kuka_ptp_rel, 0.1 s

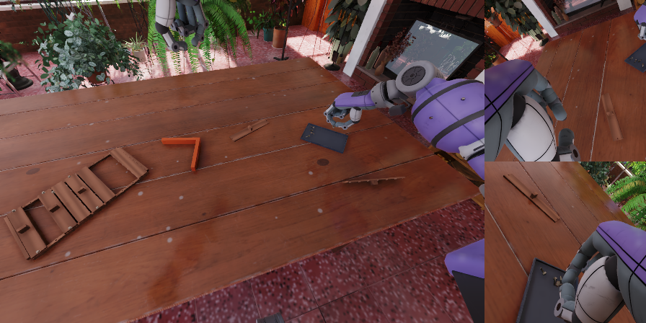R joints 59 61 -14 74 88 -66 -44, 553 -447 78, 8 4 -100, 84 53 9, 0, tips 18 41 105, 19 53 107, 7 45 63, -10 43 56. L joints 143 18 -98 69 114 -56 -6, 619 -44 323, 3 -4 -100, -56 83 -6, 5, tips 18 -33 106, 18 -61 108, 6 -43 74, -10 -41 66. Torso joints 361. Base. Head -17 50. Camera 180 -22 476, 61 -19 -77, -29 -96 0

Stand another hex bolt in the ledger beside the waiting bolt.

R: PTP_REL {A1 -0.03, A2 0.03, A3 -0.01, A4 0.16, A5 -0.06, A6 0.03, A7 0.14}
L: PTP_REL {A1 -0.01, A2 0.11, A3 0.01, A4 0.08, A5 0.01, A6 0.01, A7 -0.03}
L: GRIP(4.5)
SET_base({forward 0.0, left 1.1, turn_left 0.00})
